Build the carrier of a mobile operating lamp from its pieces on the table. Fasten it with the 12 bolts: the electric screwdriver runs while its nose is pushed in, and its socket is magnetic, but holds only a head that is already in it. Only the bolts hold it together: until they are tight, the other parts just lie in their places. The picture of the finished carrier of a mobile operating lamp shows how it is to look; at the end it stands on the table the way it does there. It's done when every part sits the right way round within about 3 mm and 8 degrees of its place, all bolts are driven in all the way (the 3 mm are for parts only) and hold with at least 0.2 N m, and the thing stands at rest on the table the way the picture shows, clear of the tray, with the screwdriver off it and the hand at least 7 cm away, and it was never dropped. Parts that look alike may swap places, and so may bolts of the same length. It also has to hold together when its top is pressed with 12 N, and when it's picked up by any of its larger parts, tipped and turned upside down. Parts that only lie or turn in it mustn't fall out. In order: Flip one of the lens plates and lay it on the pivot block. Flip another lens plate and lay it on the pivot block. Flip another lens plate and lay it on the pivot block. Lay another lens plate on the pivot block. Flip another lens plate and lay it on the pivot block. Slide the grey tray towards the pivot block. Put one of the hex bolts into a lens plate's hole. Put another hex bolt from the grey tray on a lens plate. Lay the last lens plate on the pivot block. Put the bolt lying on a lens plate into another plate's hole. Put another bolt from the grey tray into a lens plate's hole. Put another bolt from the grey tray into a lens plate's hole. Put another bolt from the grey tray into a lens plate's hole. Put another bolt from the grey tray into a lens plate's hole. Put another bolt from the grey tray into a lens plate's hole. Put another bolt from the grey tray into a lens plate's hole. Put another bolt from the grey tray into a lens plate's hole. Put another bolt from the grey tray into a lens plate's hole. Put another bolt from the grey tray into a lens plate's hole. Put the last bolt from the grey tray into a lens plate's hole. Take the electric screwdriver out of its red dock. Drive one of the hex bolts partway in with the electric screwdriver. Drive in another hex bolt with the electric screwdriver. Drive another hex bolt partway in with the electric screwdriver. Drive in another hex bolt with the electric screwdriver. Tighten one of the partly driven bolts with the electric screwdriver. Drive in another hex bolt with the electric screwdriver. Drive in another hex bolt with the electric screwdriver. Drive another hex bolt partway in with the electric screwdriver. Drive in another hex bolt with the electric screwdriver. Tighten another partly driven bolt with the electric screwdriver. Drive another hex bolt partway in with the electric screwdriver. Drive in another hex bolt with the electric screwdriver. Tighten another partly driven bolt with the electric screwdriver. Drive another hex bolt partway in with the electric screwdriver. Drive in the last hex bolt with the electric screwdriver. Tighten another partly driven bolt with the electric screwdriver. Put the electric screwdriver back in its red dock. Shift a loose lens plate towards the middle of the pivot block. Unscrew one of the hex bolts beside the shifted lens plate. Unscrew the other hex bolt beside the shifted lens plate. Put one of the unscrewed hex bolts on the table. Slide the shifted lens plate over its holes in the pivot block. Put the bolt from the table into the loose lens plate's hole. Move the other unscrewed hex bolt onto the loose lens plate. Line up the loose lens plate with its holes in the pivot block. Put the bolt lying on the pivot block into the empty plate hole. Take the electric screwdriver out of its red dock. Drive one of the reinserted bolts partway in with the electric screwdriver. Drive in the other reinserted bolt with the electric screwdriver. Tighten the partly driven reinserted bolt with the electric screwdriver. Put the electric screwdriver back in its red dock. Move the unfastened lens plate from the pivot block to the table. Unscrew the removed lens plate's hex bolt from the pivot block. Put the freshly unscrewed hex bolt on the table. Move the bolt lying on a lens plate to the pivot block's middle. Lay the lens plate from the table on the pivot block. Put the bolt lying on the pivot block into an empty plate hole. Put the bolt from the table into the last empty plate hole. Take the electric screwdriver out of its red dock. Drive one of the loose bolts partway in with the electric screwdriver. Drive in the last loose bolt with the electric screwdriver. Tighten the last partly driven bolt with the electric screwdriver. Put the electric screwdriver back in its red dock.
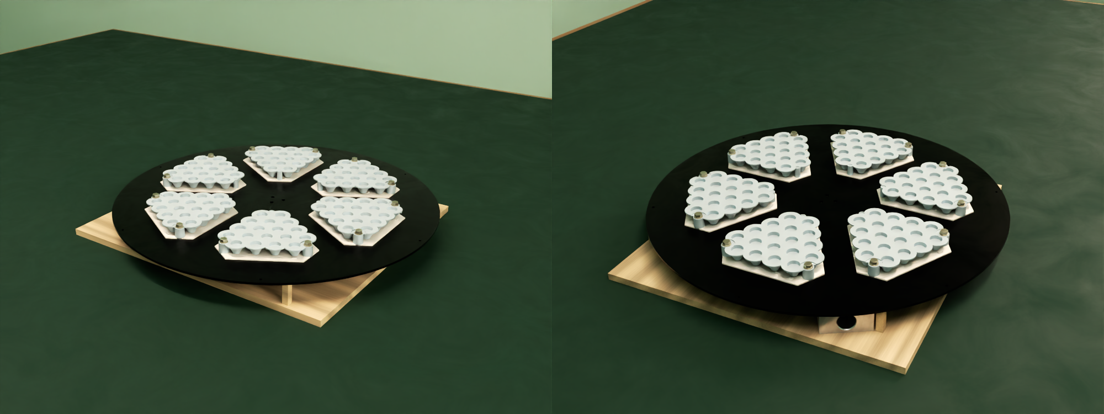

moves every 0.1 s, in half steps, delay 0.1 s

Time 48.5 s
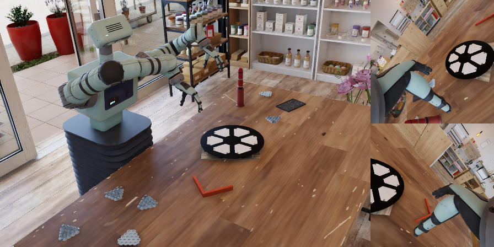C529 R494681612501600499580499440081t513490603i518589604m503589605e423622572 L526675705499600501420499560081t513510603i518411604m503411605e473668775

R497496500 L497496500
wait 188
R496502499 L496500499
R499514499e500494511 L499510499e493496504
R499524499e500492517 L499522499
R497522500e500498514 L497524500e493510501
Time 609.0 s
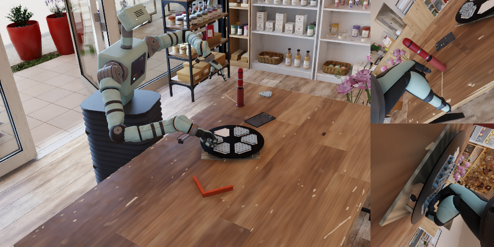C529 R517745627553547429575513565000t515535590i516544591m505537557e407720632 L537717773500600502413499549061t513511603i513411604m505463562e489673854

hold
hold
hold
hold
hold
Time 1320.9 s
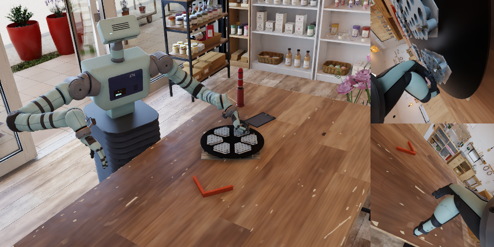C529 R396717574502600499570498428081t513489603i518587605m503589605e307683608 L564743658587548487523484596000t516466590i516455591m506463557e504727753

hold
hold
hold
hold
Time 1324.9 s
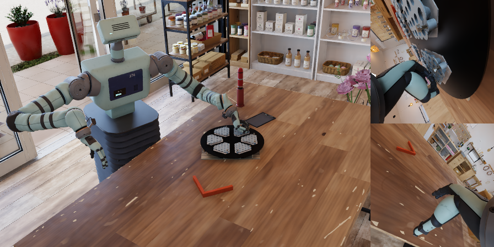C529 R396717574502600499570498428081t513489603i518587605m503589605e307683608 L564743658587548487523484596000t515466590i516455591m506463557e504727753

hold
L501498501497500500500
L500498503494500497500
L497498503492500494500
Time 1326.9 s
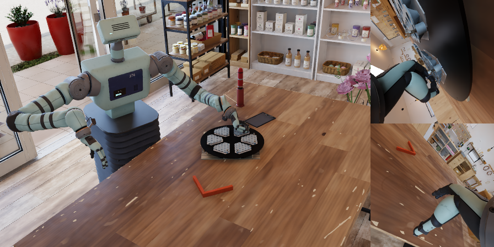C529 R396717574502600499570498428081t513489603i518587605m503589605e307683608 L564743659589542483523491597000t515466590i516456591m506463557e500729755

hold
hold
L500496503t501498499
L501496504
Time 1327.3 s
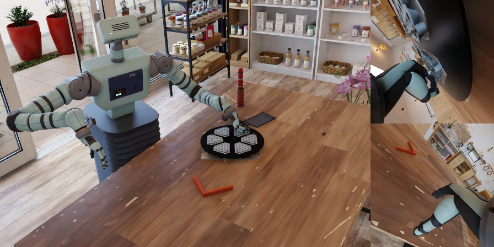C529 R396717574502600499570498428081t513489603i518587605m503589605e307683608 L564743659589542483523491597000t515466590i516456591m506463557e501729755

hold
L501498504
Lt500499499
hold
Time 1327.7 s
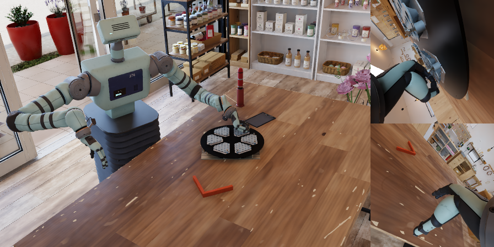C529 R396717574502600499570498428081t513489603i518587605m503589605e307683608 L564743659589542483523491597000t515466590i516456591m506463557e501729755

hold
hold
hold
hold
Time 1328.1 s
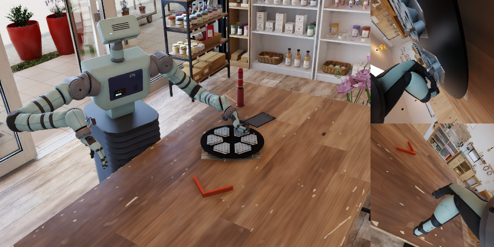C529 R396717574502600499570498428081t513489603i518587605m503589605e307683608 L564743659589542483523491597000t515466590i516456591m506463557e501729755

hold
hold
hold
hold
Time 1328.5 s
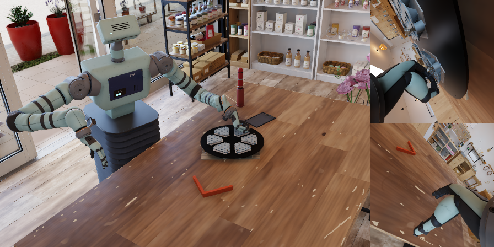C529 R396717574502600499570498428081t513489603i518587605m503589605e307683608 L564743659589542483523491597000t515466590i516456591m506463557e501729755

hold
hold
hold
hold
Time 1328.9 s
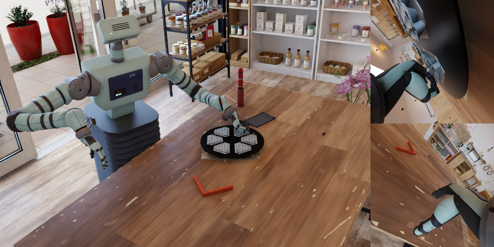C529 R396717574502600499570498428081t513489603i518587605m503589605e307683608 L564743659589542483523491597000t515466590i516456591m506463557e501729755

hold
hold
hold
hold
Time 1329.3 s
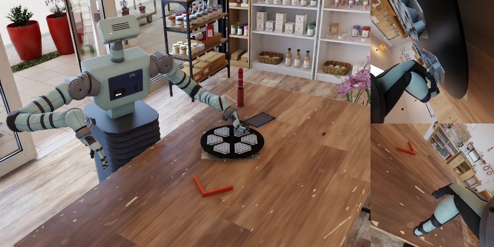C529 R396717574502600499570498428081t513489603i518587605m503589605e307683608 L564743659589542483523491597000t515466590i516456591m506463557e501729755

hold
hold
hold
hold
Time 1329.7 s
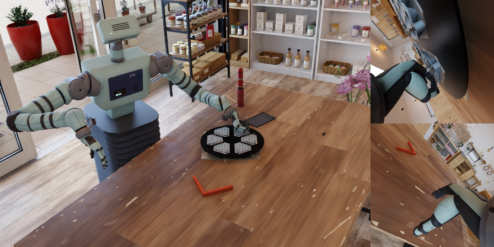C529 R396717574502600499570498428081t513489603i518587605m503589605e307683608 L564743659589542483523491597000t515466590i516456591m506463557e501729755

hold
hold
hold
hold
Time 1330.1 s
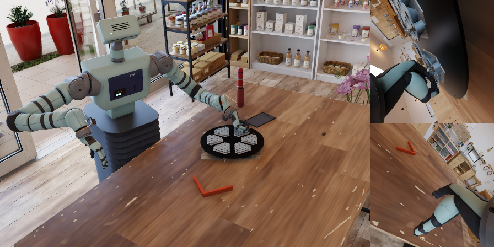C529 R396717574502600499570498428081t513489603i518587605m503589605e307683608 L564743659589542483523491597000t515466590i516456591m506463557e501729755

hold
hold
hold
hold
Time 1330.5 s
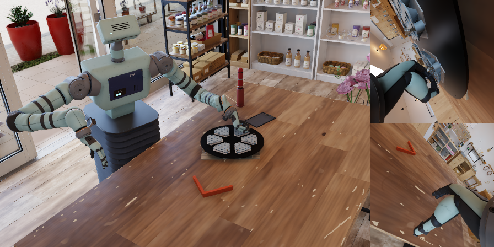C529 R396717574502600499570498428081t513489603i518587605m503589605e307683608 L564743659589542483523491597000t515466590i516456591m506463557e501729755

hold
hold
hold
hold
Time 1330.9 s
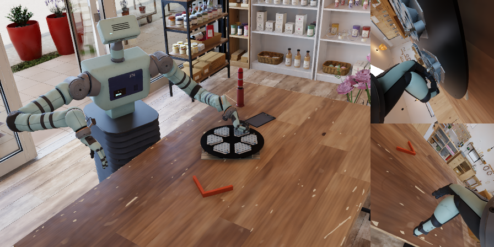C529 R396717574502600499570498428081t513489603i518587605m503589605e307683608 L564743659589542483523491597000t515466590i516456591m506463557e501729755

hold
hold
hold
hold
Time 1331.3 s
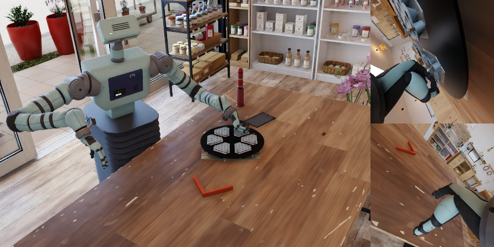C529 R396717574502600499570498428081t513489603i518587605m503589605e307683608 L564743659589542483523491597000t515466590i516456591m506463557e501729755

hold
hold
hold
hold
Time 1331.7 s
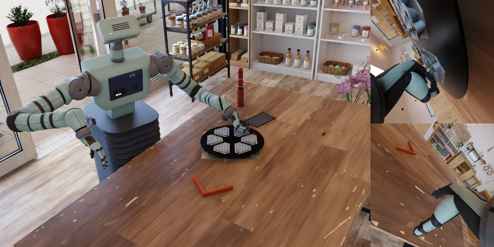C529 R396717574502600499570498428081t513489603i518587605m503589605e307683608 L564743659589542483523491597000t515466590i516456591m506463557e501729755

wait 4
L499498501t500499500i500501500
L496498501t500499500i500501500
L496500501t500501500i500499500
Lt500502500i500498500
